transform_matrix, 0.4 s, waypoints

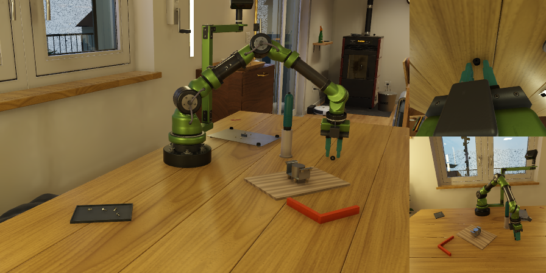R 457 250 784, -2 15 -99, -99 -14 0, 26. Camera 716 -1305 1244, -43 87 -26, 90 45 1
matrix: 0.138 -0.990 -0.023 0.457 -0.979 -0.140 0.148 0.250 -0.150 0.002 -0.989 0.784; gripper: 0.026

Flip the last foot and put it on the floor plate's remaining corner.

matrix: 0.137 -0.990 0.023 0.458 -0.978 -0.139 -0.157 0.255 0.159 -0.001 -0.987 0.780
